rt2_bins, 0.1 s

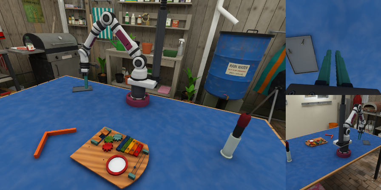R 77 -383 67, 9 1 -100, 84 54 8, 10. Camera 786 292 485, -85 -28 -46, -34 94 7

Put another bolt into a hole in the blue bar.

0 112 119 125 129 131 113 223
